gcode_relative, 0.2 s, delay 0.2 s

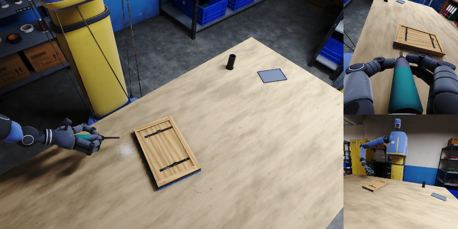R 531 -270 106, 24 81 -53, 97 -17 18, 21, tips 0 -22 158, 15 20 159, -15 23 160. Base. Camera 1118 -336 954, -47 37 -80, 61 79 1

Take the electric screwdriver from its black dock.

G91 G1 X-0.1 Y-0.4 Z5.2 A0.0 B0.0 C0.0 S6.1
